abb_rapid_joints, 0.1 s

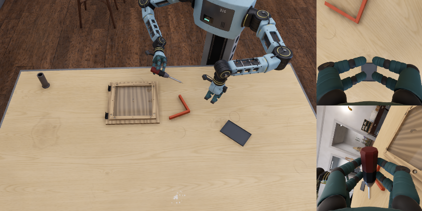R joints 28 66 -66 121 -66 -24 -84, 508 -131 910, 83 56 -9, 17 -39 -90, 25, tips 19 -20 131, 19 21 130, -19 21 130, -19 -20 130. L joints 87 48 -85 92 88 -92 39, 517 228 928, 0 0 -100, -100 9 0, 10, tips 19 13 109, 19 -13 109, -19 -13 109, -19 13 109. Torso joints 658. Base. Camera 1363 443 1995, -49 -33 -81, -57 82 1
T_ROB_R: MoveAbsJ [27.7,66.2,-66.0,121.3,-65.6,-24.3,-83.7], vmax, fine, tool0;
T_ROB_R: g_MoveTo 25.2;
T_ROB_R: Set_thumb [18.7,-20.1,130.8];
T_ROB_R: Set_index [18.6,21.3,130.3];
T_ROB_R: Set_middle [-18.6,21.4,130.3];
T_ROB_R: Set_ring [-18.6,-20.0,130.5];
T_ROB_L: MoveAbsJ [86.7,47.6,-85.2,91.7,87.7,-92.2,39.0], vmax, fine, tool0;
T_ROB_L: g_MoveTo 9.8;
T_ROB_L: Set_thumb [18.6,12.9,109.0];
T_ROB_L: Set_index [18.6,-13.1,109.0];
T_ROB_L: Set_middle [-18.6,-13.2,109.3];
T_ROB_L: Set_ring [-18.6,13.1,109.3];
Set_torso [658.4];
Set_base [0.0,0.0,0.0];

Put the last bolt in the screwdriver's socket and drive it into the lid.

T_ROB_R: MoveAbsJ [28.5,68.0,-64.8,116.3,-100.0,-20.3,-56.3], vmax, fine, tool0;
T_ROB_R: g_MoveTo 10.3;
T_ROB_R: Set_thumb [18.7,4.7,120.4];
T_ROB_R: Set_index [18.6,-17.9,106.8];
T_ROB_R: Set_middle [-18.6,-18.0,106.7];
T_ROB_R: Set_ring [-18.6,17.8,108.8];
T_ROB_L: MoveAbsJ [86.8,47.6,-85.2,91.7,87.6,-92.3,39.1], vmax, fine, tool0;
T_ROB_L: g_MoveTo 9.7;
T_ROB_L: Set_thumb [18.6,12.2,109.0];
T_ROB_L: Set_index [18.6,-12.7,109.0];
T_ROB_L: Set_middle [-18.6,-12.6,109.0];
T_ROB_L: Set_ring [-18.6,12.4,109.0];
Set_base [-0.1,0.0,0.0];
